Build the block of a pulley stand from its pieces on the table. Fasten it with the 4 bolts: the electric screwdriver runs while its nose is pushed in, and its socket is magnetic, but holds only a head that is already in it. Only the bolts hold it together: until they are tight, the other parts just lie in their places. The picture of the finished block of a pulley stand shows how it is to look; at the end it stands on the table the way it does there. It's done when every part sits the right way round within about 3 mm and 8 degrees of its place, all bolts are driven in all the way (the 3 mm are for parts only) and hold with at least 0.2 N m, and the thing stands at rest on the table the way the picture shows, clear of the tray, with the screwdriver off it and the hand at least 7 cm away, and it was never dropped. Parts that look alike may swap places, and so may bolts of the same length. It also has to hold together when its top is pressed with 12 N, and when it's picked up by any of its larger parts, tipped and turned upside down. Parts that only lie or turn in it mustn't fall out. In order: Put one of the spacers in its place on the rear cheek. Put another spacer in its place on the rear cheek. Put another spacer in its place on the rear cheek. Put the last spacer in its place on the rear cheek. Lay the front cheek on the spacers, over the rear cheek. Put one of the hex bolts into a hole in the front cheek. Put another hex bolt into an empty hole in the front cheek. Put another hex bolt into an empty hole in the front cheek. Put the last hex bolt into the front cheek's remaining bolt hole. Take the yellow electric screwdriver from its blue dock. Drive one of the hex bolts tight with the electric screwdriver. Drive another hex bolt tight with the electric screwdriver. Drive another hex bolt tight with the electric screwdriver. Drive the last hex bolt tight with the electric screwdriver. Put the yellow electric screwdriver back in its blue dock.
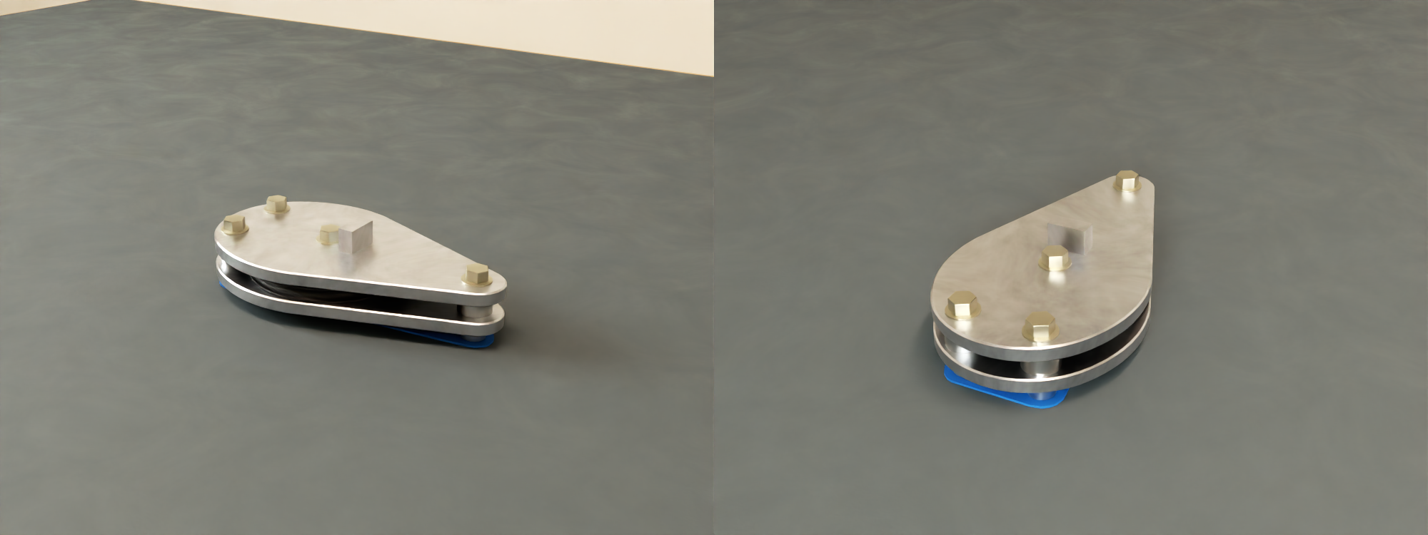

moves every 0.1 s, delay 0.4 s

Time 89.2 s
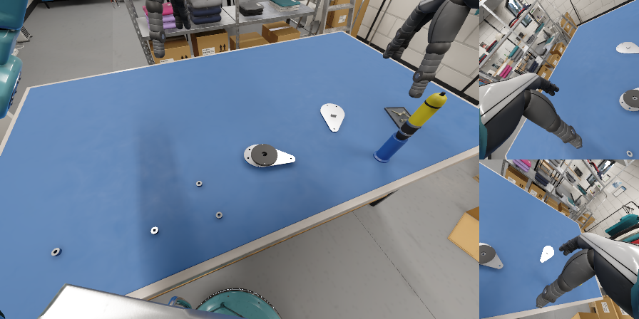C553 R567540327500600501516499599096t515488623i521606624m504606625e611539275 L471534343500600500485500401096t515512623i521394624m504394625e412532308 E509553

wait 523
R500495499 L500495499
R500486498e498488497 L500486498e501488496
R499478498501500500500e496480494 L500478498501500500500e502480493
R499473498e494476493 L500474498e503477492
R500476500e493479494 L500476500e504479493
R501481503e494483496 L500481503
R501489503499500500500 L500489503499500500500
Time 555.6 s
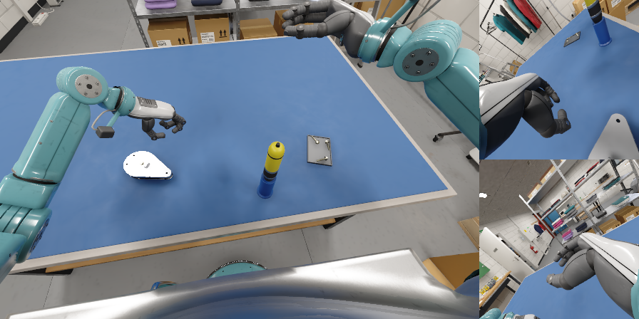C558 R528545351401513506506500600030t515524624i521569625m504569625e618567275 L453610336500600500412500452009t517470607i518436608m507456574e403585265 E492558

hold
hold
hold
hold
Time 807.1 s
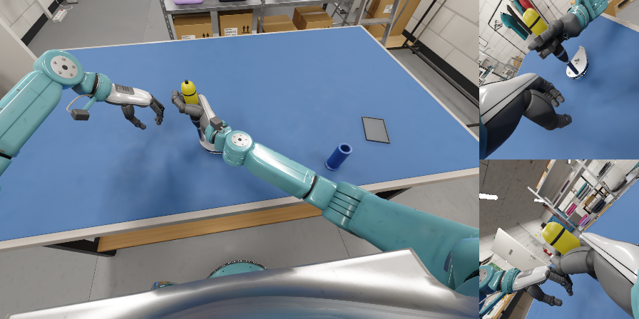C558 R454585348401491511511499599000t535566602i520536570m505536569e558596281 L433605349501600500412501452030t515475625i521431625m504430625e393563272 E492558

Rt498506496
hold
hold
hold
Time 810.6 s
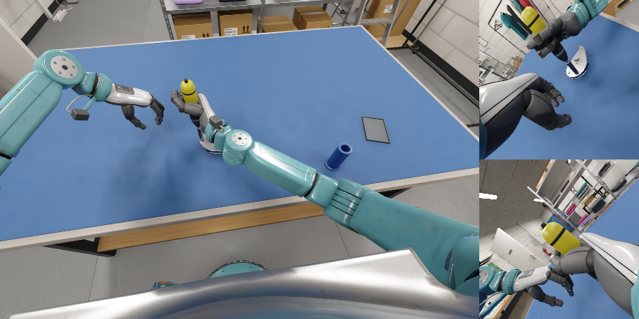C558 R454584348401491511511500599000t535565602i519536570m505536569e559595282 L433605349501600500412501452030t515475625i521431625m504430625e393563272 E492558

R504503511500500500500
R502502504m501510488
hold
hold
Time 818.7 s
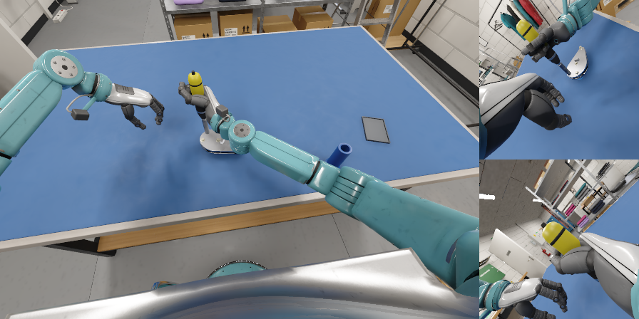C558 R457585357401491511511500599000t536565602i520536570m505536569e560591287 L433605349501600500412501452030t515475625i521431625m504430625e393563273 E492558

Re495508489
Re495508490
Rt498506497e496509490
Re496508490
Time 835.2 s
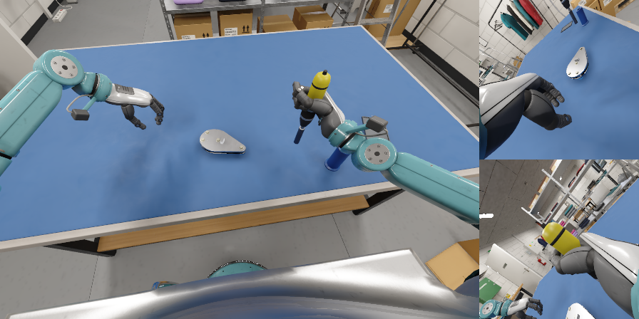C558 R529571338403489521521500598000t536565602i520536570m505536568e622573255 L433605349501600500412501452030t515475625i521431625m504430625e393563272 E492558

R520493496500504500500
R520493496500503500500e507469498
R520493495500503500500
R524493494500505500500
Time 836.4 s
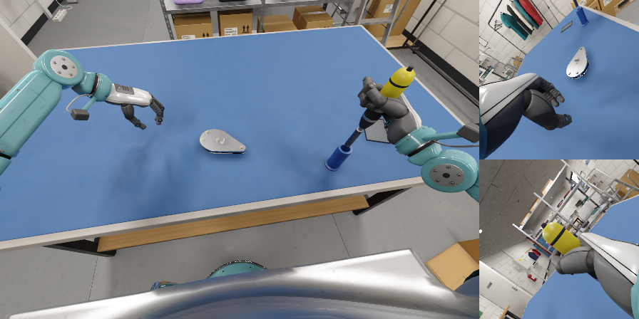C558 R560564333408488536537499593000t536565602i520537570m506536568e633550238 L433605349501600500412501452030t515475625i521431625m504430625e393563272 E492558

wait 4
Rt497506496
hold
R499500500500500498500
R499502500499500497500t498506496
R500506500499500497500
R500511500m501510489e501495508
R499514500
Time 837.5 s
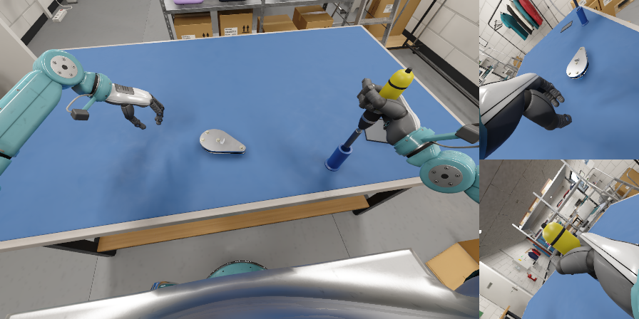C558 R560565333408488537537500593000t535565602i520537570m505536568e634550238 L433605349501600500412501452030t515475625i521431625m504430625e393563272 E492558

R499516501
R499518500e499498514
R500522500
R501525500
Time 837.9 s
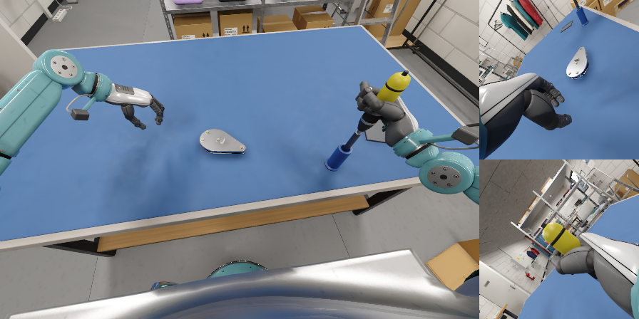C558 R560567333407490537537500593000t535566602i520537570m505536568e634549239 L433605349501600500412501452030t515475625i521431625m504430625e393563272 E492558

R501526500
R500522499
R500515500
R500511501t499505497
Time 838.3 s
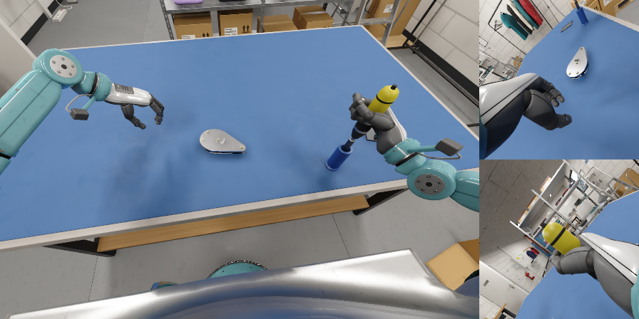C558 R559578336407490536536500593000t535566602i520537570m506536568e634552248 L433609352501600500412501452030t515475625i521431625m504430625e393567274 E492558

R500510501m500510488
R499509500
R499508500
R499505501i503509485
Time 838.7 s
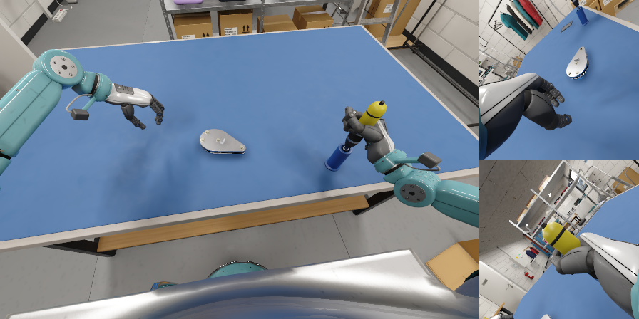C558 R559588336407490536536500593000t535566602i520537570m506536568e632561247 L433609351501600500412501452030t515475625i521431625m504430625e393567274 E492558

hold
hold
hold
R500499500
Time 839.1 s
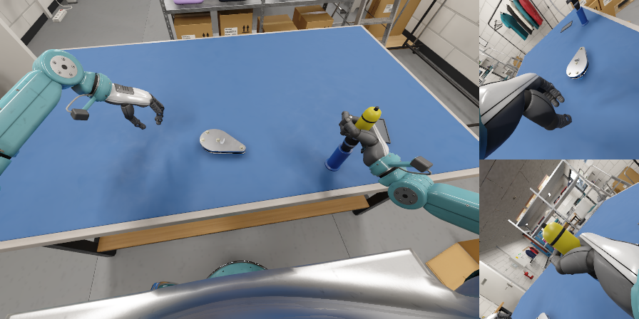C558 R559592336407490536536500593000t536565602i520537570m505536568e631564246 L433609352501600500412501452030t515475625i521431625m504430625e393567274 E492558

R500500500500500500500t498500500i500502497m500501498
Rt499494506i500499507m500501502
Rt497479517i501506534m500504521
Rt490455523i503535553m499531548
Rt484444516i501564545m499562550
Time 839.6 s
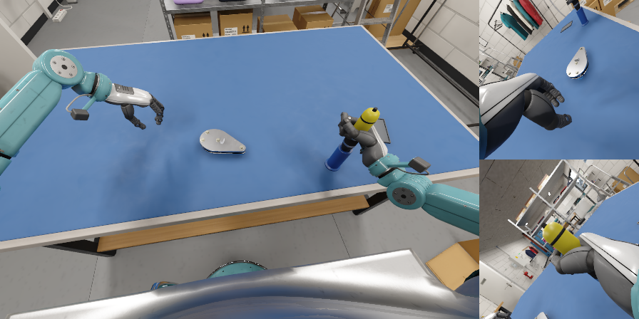C558 R559592336407491536536500593000t536565602i520537570m505536568e630565246 L433609352501600500412501452030t515475625i521431625m504430625e393567274 E492558

Rt485454505i499558520
Rt488470497i501536499m500536508
Rt493482496m500518499
hold
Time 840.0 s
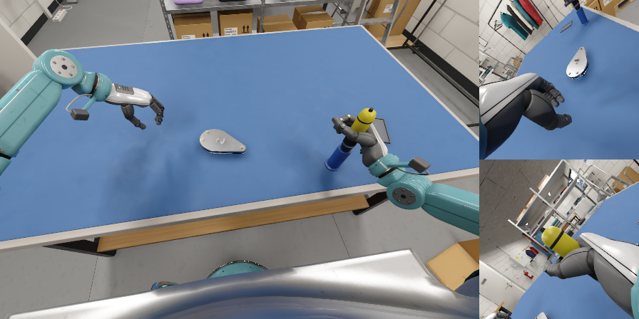C558 R559593336407490536536500593005t531532624i520554618m505550608e630565246 L433609352501600500412501452030t515475625i521431625m504430625e393567274 E492558

Ri500503500
R502500499t500504501i500495501m500499500
R506500497t500510502i500491502m500496500
R514500494t500513503i500489503m500495501
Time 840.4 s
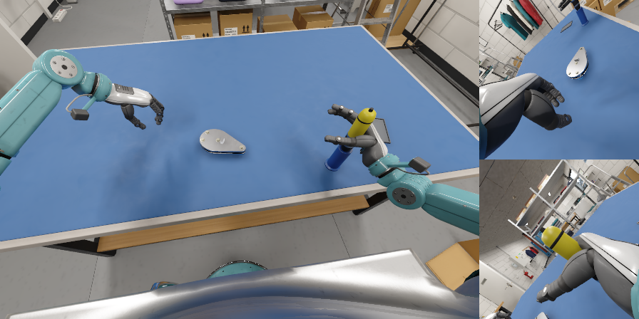C558 R559593336407490536536500593096t516491624i521604624m504603626e630565246 L433609352501600500412501452030t515475625i521431625m504430625e393567274 E492558

R523501491t499500500i500501500m500497500
R530501488i500503499
R534500487t500495499
R534499487
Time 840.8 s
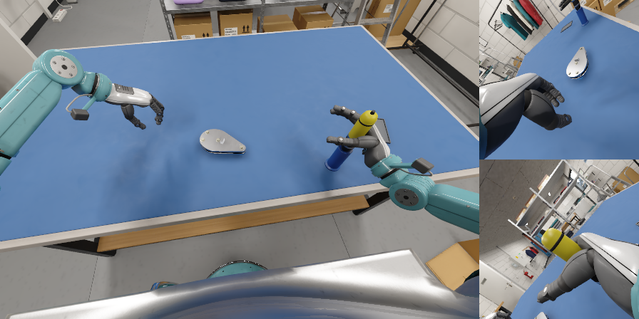C558 R561592335407491536536500593090t516496625i521598626m504602625e631564246 L433609352501600500412501452030t515475625i521431625m504430625e393567274 E492558

R533499488e498457538
R528499490
R521499492
R513500495
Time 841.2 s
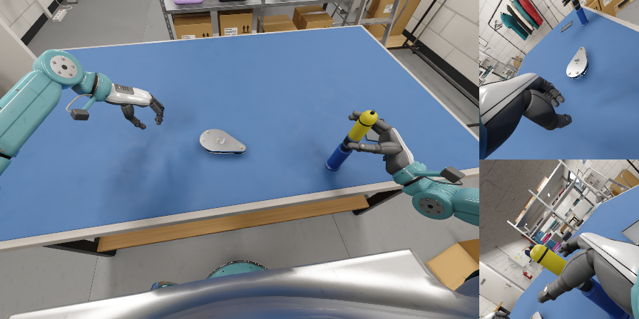C558 R574593330407491536536500593091t515494625i521600625m504600625e634550250 L433609352501600500412501452030t515475625i521431625m504430625e393567274 E492558

hold
hold
R500499500
hold
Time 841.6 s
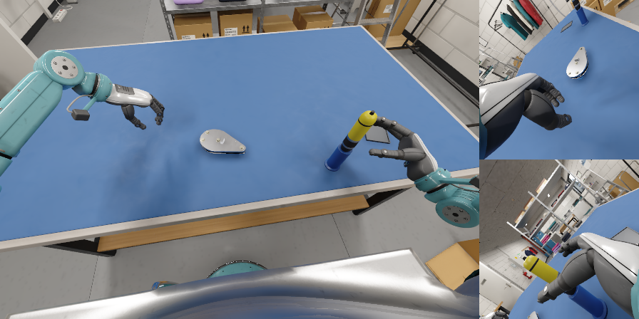C558 R583589324407491536537500593092t515494625i521600625m504600625e633533259 L433606349501600500412501452030t515475625i521431625m504430625e393563272 E492558

hold
hold
hold
hold
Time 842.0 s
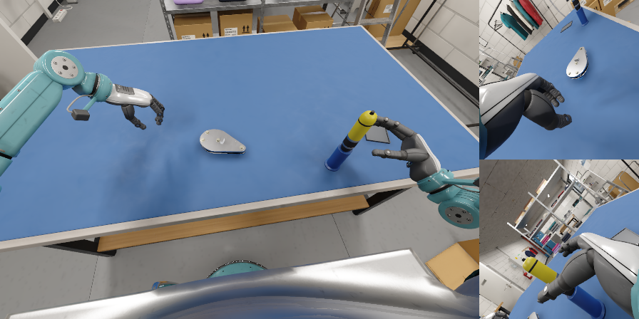C558 R585589323407491537537500593092t515494625i521600625m504600625e633532260 L433606349501600500412501452030t515475625i521431625m504430625e393563272 E492558

hold
hold
hold
hold
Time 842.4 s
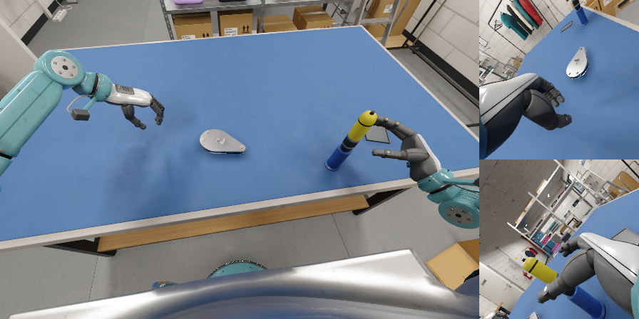C558 R585589323407491537537500593092t515494625i521600625m504600625e633532260 L433606349501600500412501452030t515475625i521431625m504430625e393563272 E492558

hold
hold
hold
hold
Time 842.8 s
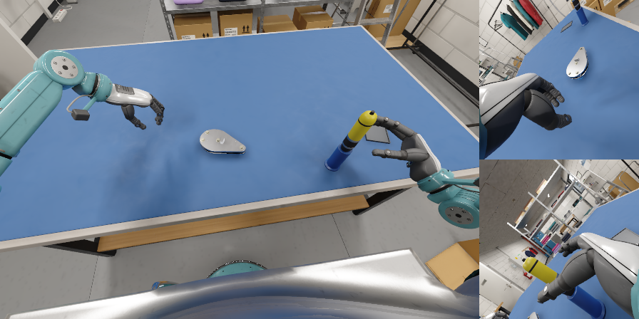C558 R585589323407491537537500593092t515494625i521600625m504600625e633532260 L433606349501600500412501452030t515475625i521431625m504430625e393563272 E492558

done
